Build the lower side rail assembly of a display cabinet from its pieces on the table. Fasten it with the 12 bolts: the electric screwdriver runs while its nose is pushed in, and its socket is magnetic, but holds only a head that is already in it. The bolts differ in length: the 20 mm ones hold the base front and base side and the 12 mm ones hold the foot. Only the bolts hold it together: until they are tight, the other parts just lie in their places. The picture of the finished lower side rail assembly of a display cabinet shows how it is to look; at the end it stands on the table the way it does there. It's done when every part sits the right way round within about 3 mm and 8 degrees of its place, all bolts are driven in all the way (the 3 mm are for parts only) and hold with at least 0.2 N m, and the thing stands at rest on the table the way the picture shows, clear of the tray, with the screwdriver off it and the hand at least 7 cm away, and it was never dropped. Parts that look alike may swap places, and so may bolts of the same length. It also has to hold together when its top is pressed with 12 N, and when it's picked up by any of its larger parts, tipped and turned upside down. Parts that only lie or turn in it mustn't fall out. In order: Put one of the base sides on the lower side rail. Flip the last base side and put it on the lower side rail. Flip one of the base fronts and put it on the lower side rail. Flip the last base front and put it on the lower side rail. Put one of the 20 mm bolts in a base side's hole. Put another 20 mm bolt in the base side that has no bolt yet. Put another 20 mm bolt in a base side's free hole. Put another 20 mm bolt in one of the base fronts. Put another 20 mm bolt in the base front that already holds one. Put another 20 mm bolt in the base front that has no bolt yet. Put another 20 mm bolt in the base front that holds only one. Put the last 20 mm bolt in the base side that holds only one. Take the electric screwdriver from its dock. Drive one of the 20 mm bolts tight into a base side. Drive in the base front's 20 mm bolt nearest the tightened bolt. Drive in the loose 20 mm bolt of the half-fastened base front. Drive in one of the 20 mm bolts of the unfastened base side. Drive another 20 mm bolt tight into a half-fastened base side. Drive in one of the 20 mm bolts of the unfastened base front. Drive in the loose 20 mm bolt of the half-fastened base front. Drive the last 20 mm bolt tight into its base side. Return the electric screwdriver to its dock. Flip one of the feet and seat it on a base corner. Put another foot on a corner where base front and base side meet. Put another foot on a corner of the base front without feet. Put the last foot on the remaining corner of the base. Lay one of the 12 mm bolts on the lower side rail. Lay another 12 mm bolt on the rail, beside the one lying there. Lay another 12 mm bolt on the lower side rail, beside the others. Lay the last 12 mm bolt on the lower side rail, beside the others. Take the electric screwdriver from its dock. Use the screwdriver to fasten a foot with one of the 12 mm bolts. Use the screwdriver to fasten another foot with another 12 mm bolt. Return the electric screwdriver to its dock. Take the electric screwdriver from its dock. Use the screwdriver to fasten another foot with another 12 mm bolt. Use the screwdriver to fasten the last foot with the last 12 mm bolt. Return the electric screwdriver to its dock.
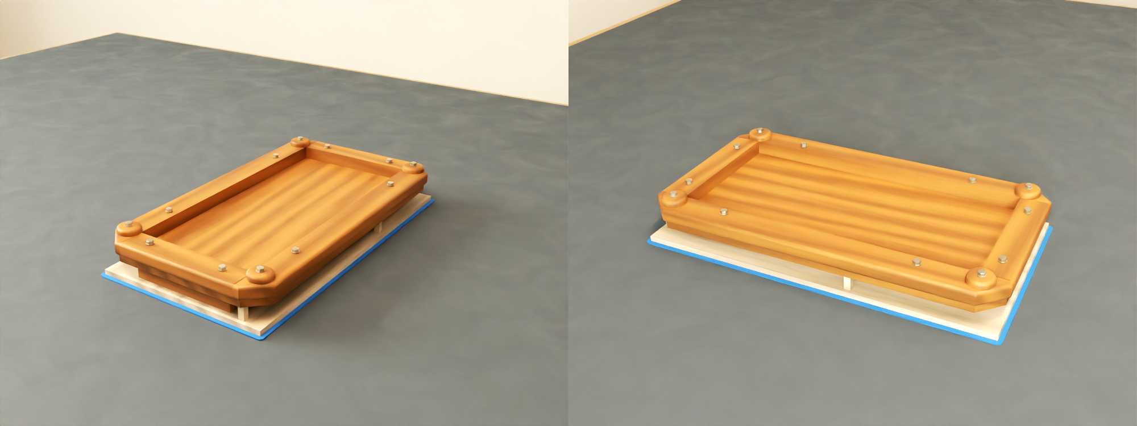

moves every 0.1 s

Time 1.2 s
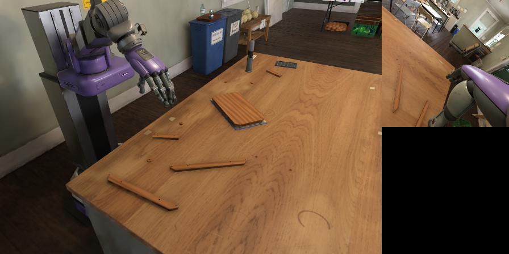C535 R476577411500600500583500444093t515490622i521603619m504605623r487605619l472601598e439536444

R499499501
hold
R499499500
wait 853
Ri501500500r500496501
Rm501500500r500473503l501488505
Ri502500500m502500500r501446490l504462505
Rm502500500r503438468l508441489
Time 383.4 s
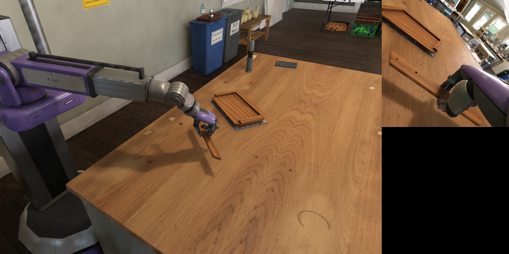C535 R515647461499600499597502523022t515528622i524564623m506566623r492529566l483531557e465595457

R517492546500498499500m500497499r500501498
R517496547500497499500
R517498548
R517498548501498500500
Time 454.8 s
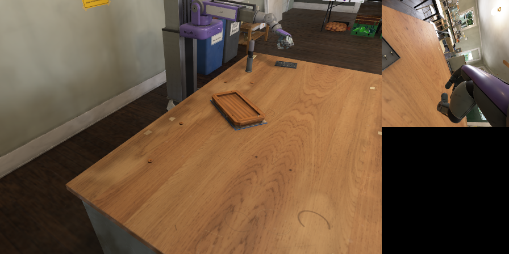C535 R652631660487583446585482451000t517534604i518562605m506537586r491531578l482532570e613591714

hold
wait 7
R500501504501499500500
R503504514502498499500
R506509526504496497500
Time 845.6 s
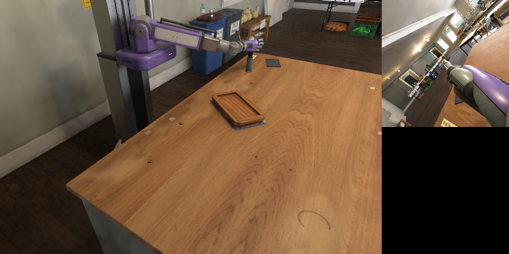C535 R604619681525505597597501475000t564596579i524588610m505593616r486587611l467577596e540614638

R496499489501500499500
R495499485
R496499484502500499500
R496498483
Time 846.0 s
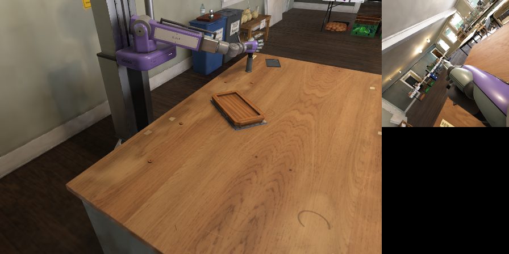C535 R602619675525503597597500475000t564596579i524588610m505593616r486587611l467577596e539615634

R497498480
R498498477
R499498475
R501498471
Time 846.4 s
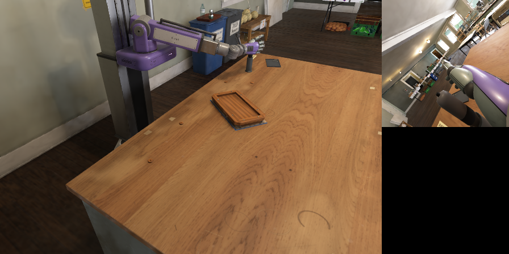C535 R602619665525503597597500475000t564596579i524588610m505593616r486587611l467577596e538615627

R503499467
R504499467
R503498472
R502498481
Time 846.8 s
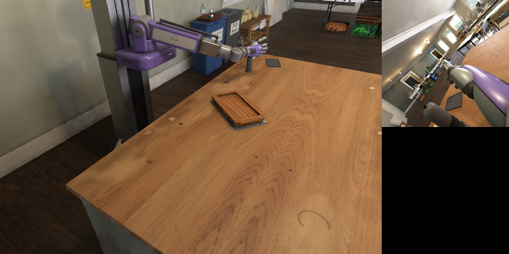C535 R604619654525503597597500475000t564596579i524588610m505593616r486587611l467577596e540615617

hold
hold
R499499500
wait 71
Rt501499501
Rt510483511i498504505m500492500r500497500
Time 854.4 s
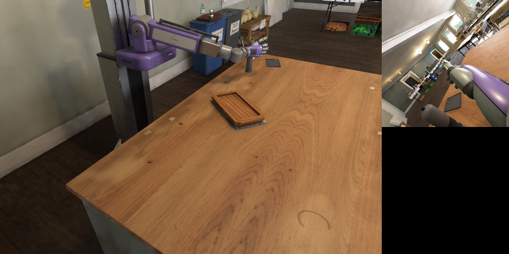C535 R604619652525503597597500475000t565595580i524589610m505593616r486587611l467577596e541615615

Rt509454529i496509508m499476497r501484498l501493500
Rt486426540i494511508m500455483r503461487l505477496
Rt446413531i494510504m501456478r504453477l511463485
Rt447439516i496506501m501472479r502463474l512465478
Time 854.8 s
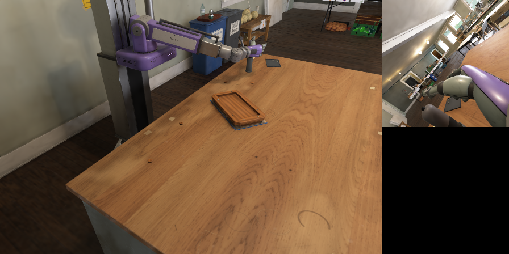C535 R604619652525503597597500475047t541512625i517602619m505545599r489543595l471545588e541615615

Rt462467501r501483482l511480481
Rt487487497m501495492r501495492l507494490
Rt494494497m501496495r501498493l504498494
Rt495497498r501498495l502499497
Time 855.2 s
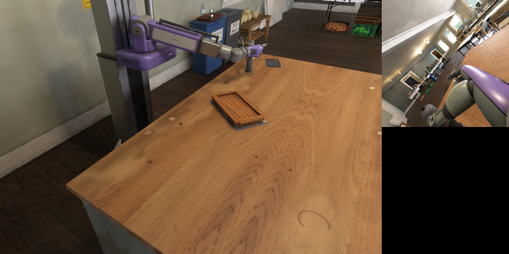C535 R604619652525503597597500475064t517491622i516603619m506537588r491532580l482533572e541615615

Rt498498499r501499497
Rr500499498
R497496498t501504500i500497501
R493489496500500501500t500508500i499494502
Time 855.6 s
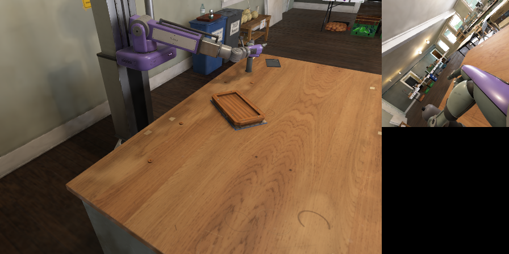C535 R604618652525503597597500475062t515493622i516602619m507536587r491531579l482532571e541614615

R485494491500499508500t500511500i500491502
R476510485498497518500t500510499i500492502
R471523480495495528500t500510495i500492501
R471527479492495535500t500511488i500491495
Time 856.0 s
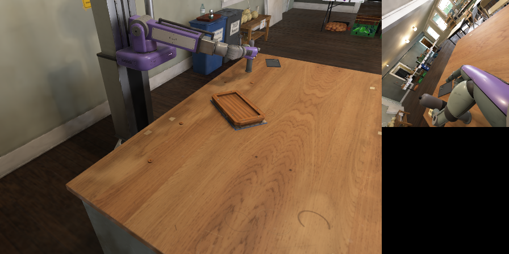C535 R594623646518513598594527479042t515506619i515591621m507536587r491531579l482532571e534609610

R472525481490498538500t500510487i500490489
R473523483488503538500t501509489i501490484
R474522484485507537500t501509493i501490488
R474522485483510536500t501510496i501490494
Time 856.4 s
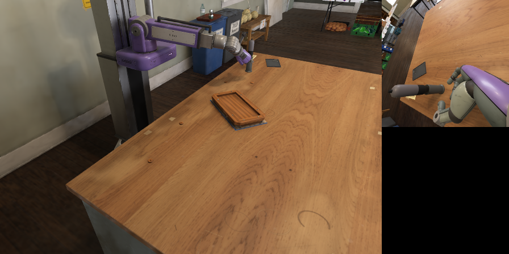C535 R583634639511536593567566467023t517519606i516577606m507536587r491531579l482532571e532598607

R475520486481514533500t500505498i501491499
R475518487478517530500t500504499i500497500
R476514488476519527500t500500499i500499500
R476510489474521523500t501504499i501495498m500500498r500499498l501500499
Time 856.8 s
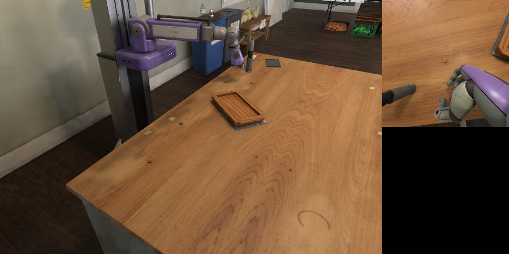C535 R573642633512565575526571434016t517524604i517572605m507536587r491531579l482532570e532590616

R476505489472522518500t501509497i502489495m500498496r500499496l501499497
R476503490470523514500t501514495i503485493m500498496l502499496
R477505492468523510500t500498501i499503502m500501502r500500501l500501502
R479511493467522508500m500501503r500501502l500501502
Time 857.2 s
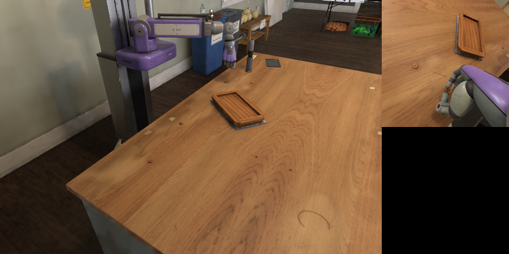C535 R564646628516592537489539408004t518531602i518564603m507535585r491531577l482532568e530588633

R479521493469519507500
R479532491474515507500m500501501l500501502
R482535492481510507500
R487532493490505506500l500500501
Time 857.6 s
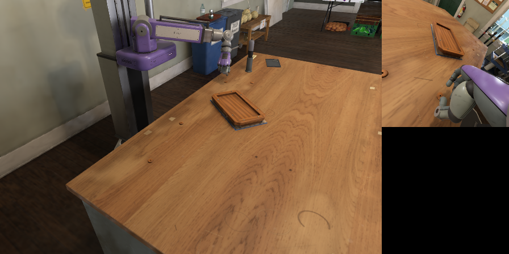C535 R556658623511599503469506405013t517525604i517570606m507537587r491532578l482533570e531601646

R492526496496502505500
R495521497
R498515499
hold
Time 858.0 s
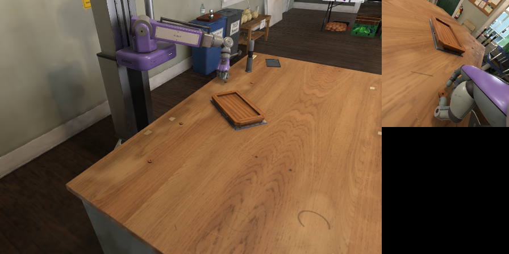C535 R554667622508600501468503405013t517525604i517570606m507537587r491532578l482532570e532610647

hold
hold
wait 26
R499502500
R499506500
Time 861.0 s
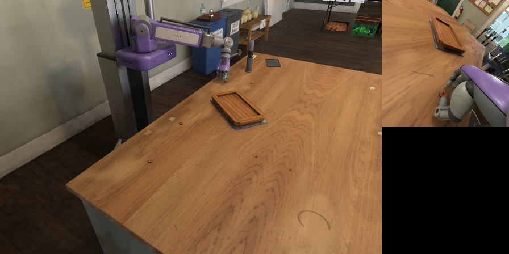C535 R554667622508600501468504405013t517525604i517570606m507537587r491532578l482532570e532610647

R500507500
R500507500
R499505500
R499504500
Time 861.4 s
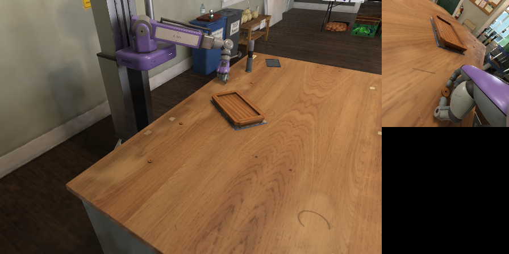C535 R555670622508600501468503405013t517525604i517570605m507537587r491532578l482532570e532613647

R499504499
Ri500501500
R500502500
R500501501
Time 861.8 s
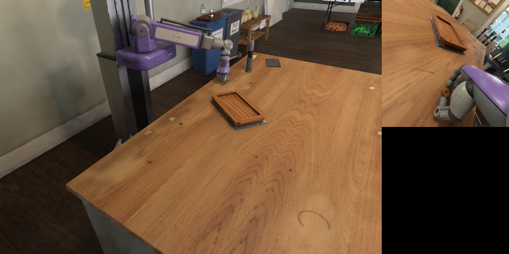C535 R554670622508600500468503405013t517525604i518569604m507537587r491532578l482532570e532613647

R500501500501501500500i499502502
Rt500501500i499502502
Ri500501502
Rt500503499i500499501m500499499r500499498l501500500
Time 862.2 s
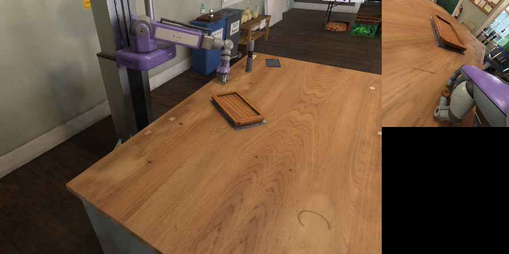C535 R554670622508600501467503406013t517526604i518569604m507537587r491532578l482532570e532613647

Rt500506498i500496499m500498496r500499496l501499496
Ri500496499r500499496l502499496
Ri500496499m500498496r500499496l502499496
Rt500502500m500498496r500499496l502500496
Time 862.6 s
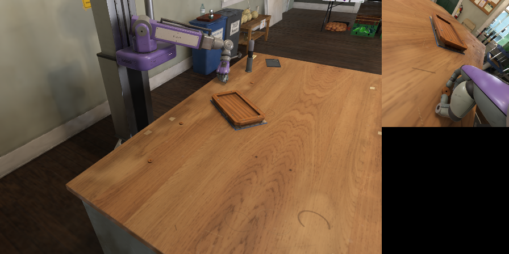C535 R554670622508600501467503406004t517531602i518566603m507535583r491531575l483531566e532613647

Ri500498501m500498496r500499496l501500496
R499501500t500502500m500499496r500499496l501499496
Rt500503499i500497500m500499496r500499496l501499496
Rt500505499i500496500m500499496r500499496
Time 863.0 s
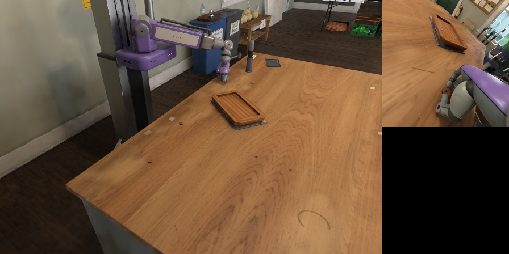C535 R554670622508600501467503406002t518532603i518564603m507533578r492529571l484530561e532613647

R500502500m500499496r500499496l500500498
Rm500499496r500499496
Rt500503499i500498500m500500497r500500496l500501499
R500501499m500501498r500501498l500501501
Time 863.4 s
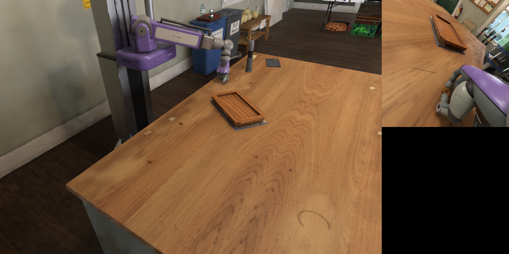C535 R554670622508600501467503406000t517532603i518564603m507532573r492528567l483530558e532613647

Rm500501500l500501502
Rm500501502
Rl501500502
Rl501500502
Rr500500499
hold
Rr500500499
R499500500
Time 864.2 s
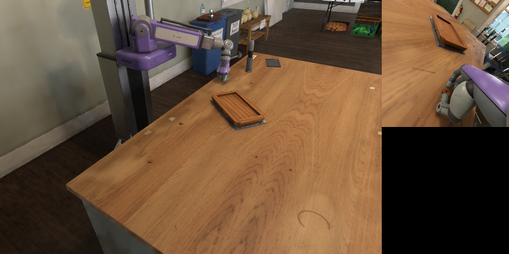C535 R554670622508600501467504406001t517532603i518564603m507533574r492529567l483531560e532613647

R499499500
R499498499
R499494498
R499486494501499502500t501504499i501497500
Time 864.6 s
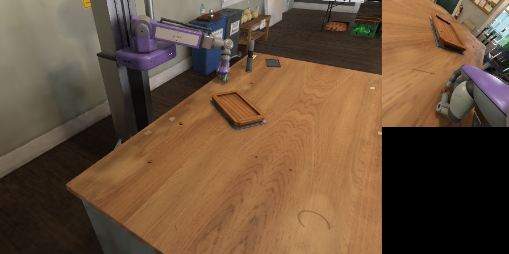C535 R554669622508600501467504406000t517533603i518563604m507533574r492529567l483531560e532612647

R500477487501497505500i501496499
R500472474502495510500t501505499i501495498m500500499r500500497l501500500
R500471463503494514500t500505498m500500497l500500499
R500471458504494516500r500500496l500500498
